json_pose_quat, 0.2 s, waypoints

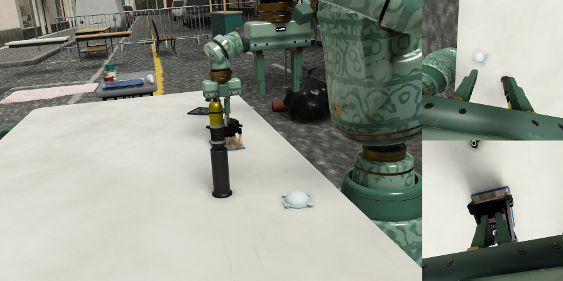R 482 -98 79, 1 1 -100, -100 -2 -1, 13. L 452 410 267, 1 -1 -100, 100 -1 1, 54. Base. Camera 678 1183 428, -11 -95 -31, -99 14 -8
{"right": {"position": [0.482, -0.098, 0.079], "rotation": [0.006, -0.716, 0.698, 0.000], "gripper": 0.013}, "left": {"position": [0.452, 0.410, 0.267], "rotation": [0.006, 0.709, 0.705, 0.000], "gripper": 0.054}, "base": [0.000, 0.000, 0.000]}

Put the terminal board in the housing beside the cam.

{"right": {"position": [0.482, -0.098, 0.073], "rotation": [0.002, -0.719, 0.695, 0.001], "gripper": 0.000}, "left": {"position": [0.452, 0.409, 0.267], "rotation": [0.005, 0.708, 0.706, -0.004]}}
